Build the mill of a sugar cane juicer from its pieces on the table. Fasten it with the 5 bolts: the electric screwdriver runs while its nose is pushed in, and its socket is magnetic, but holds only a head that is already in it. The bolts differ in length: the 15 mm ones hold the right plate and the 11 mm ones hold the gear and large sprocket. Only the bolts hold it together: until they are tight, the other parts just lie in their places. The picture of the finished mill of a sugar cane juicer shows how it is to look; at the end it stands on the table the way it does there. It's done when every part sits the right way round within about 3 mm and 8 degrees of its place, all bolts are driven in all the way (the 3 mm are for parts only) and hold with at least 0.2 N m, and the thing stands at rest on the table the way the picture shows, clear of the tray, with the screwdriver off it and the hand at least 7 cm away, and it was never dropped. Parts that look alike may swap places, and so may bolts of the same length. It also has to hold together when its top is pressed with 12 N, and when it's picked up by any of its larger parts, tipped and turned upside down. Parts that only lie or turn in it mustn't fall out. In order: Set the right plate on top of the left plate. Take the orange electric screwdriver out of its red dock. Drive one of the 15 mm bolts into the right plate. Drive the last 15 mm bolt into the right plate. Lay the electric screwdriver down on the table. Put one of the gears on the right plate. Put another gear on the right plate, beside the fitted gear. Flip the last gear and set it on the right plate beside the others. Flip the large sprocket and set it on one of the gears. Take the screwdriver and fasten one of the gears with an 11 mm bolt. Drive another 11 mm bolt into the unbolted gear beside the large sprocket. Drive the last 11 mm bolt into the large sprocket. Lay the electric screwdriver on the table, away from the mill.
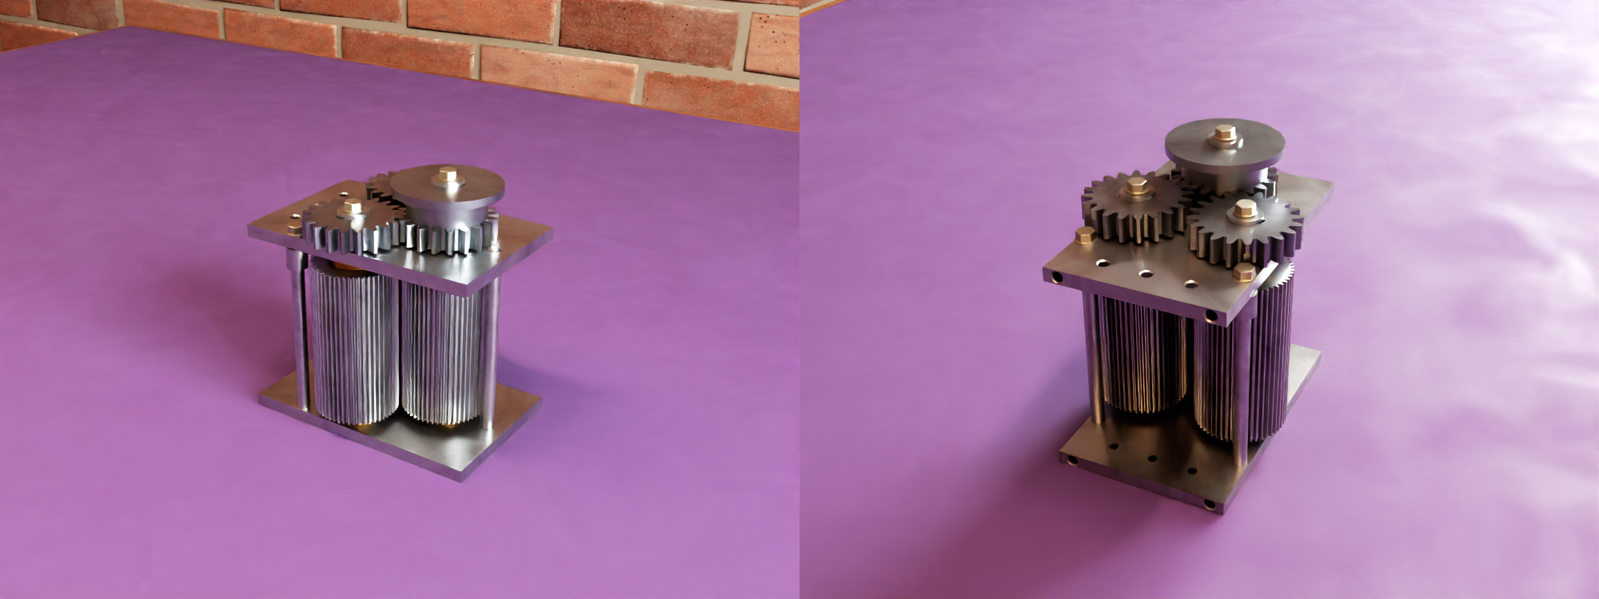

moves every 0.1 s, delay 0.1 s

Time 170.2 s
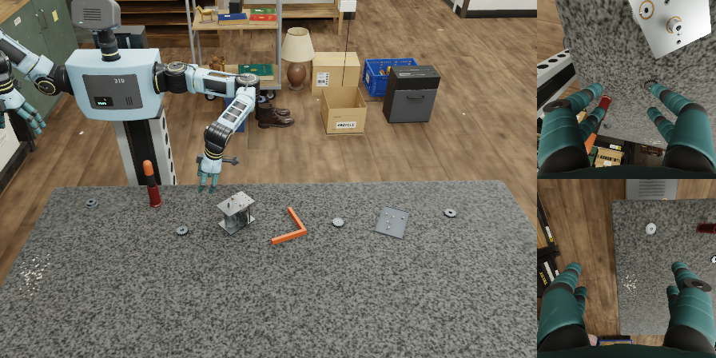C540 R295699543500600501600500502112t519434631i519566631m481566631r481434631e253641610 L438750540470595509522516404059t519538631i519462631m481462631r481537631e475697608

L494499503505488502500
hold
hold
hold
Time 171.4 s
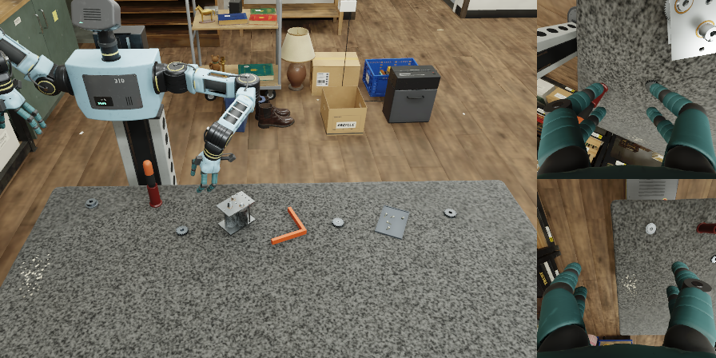C540 R295699543500600501600500502112t519434631i519566631m481566631r481434631e253641610 L435750540463592511544528414057t519537631i519464631m481464631r481536631e475698608

L489500505511479504500t500501500m500499500
L489500505511479504500t500502500i500496500
L489501505512480504500t500499500i500499500m500499500r500501500
L489501505512480504500t500499500
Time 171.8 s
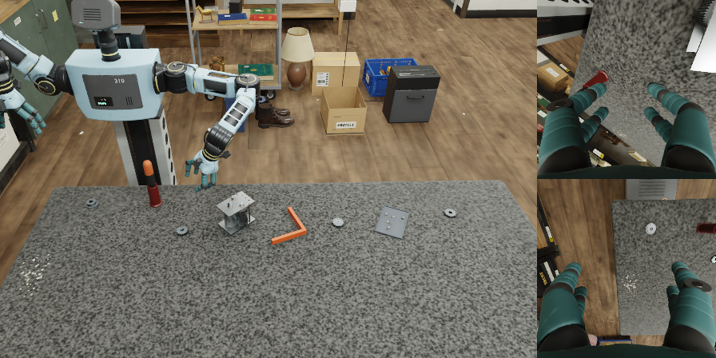C540 R295699543500600501600500502112t519434631i519566631m481566631r481434631e253641610 L431750541456589513562540432053t519535631i519466631m481466631r481534631e475698609

L489501505513480505500
L489500505513480505500
L489500505513481505500
L490501506514481504500
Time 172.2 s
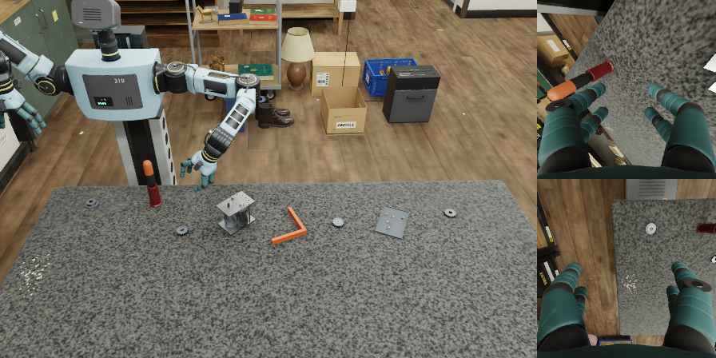C540 R295699543500600501600500502112t519434631i519566631m481566631r481434631e253641610 L427750542449585514573552455052t519534631i519466631m481466631r481534631e476699609

L490501506514482505500
L490501506515482505500
L490500506515482505500
L490501506515482505500
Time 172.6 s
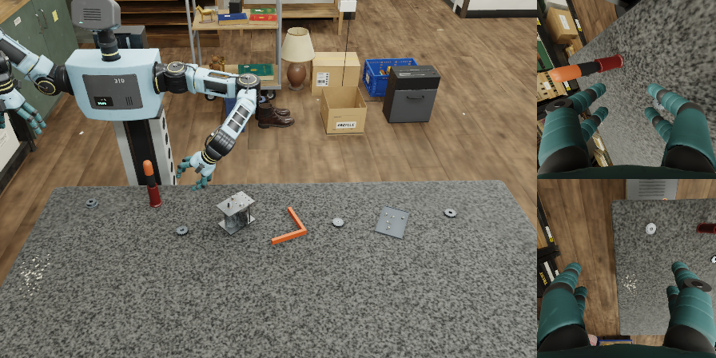C540 R295699543500600501600500502112t519434631i519566631m481566631r481434631e253641610 L424751544441579515577561481052t519534631i519466631m481466631r481534631e476699610

L490501507515482505500
L490501507516483505500
L491501507516483505500
L491502507517484506500
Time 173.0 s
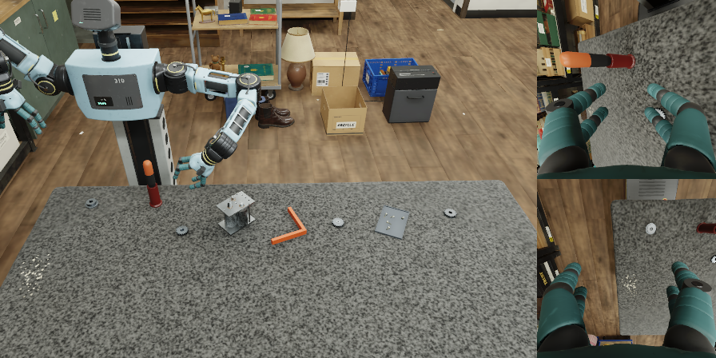C540 R295699543500600501600500502112t519434631i519566631m481566631r481434631e253641610 L421751546433573516574566509052t519534631i519466631m481466631r481534631e476699612

L491502507517484506500
L491502507517485506500
L491502507517485506500
L491503507518485507500
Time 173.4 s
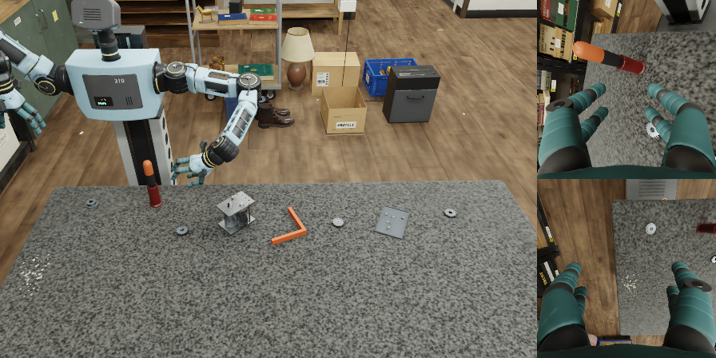C540 R295699543500600501600500502112t519434631i519566631m481566631r481434631e253641610 L418752548425565516565566536052t519534631i519466631m481466631r481534631e476700613

L491503506518486507500
L491503507518486507500
L491503507518487507500
L491504508519487508500
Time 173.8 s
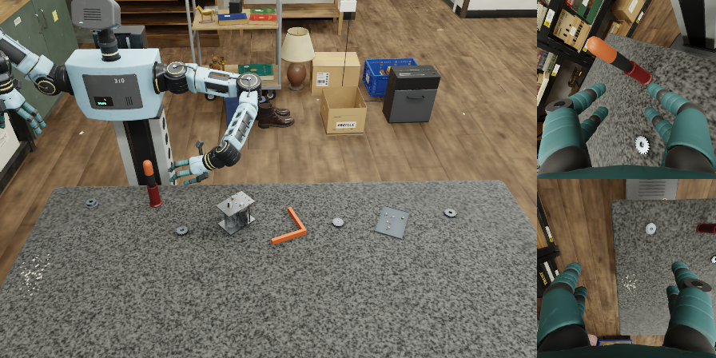C540 R295699543500600501600500502112t519434631i519566631m481566631r481434631e253641610 L415753550418555516552561560052t519534631i519466631m481466631r481534631e477701614

L491504508519488508500
L492504508519488508500
L491503507519488509500
L492504508519489509500
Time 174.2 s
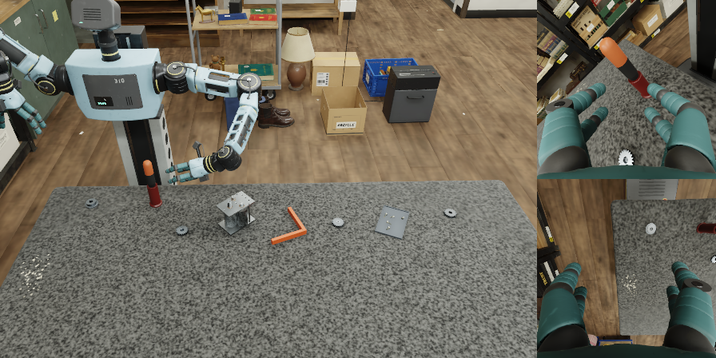C540 R295699543500600501600500502112t519434631i519566631m481566631r481434631e253641610 L412754552411544514537549579052t519534631i519466631m481466631r481534631e477701615

L491505508519489510500
L492505508519490510500
L492505508519490511500
L492505509519491511500
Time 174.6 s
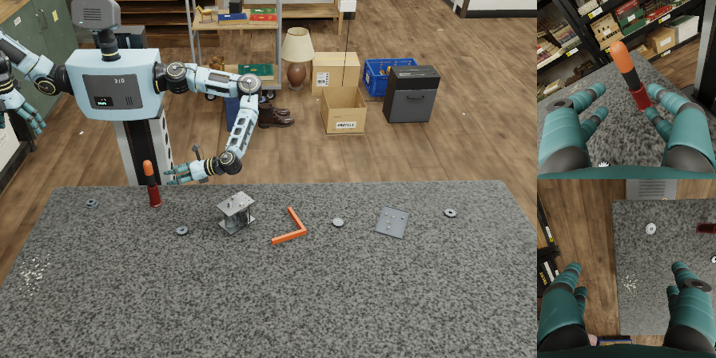C540 R295699543500600501600500502112t519434631i519566631m481566631r481434631e253641610 L409756555405531510521533592052t519534631i519466631m481466631r481534631e477702616

L493506509519491512500
L493506509518492512500
L492506509518492513500
L487505509516493512500
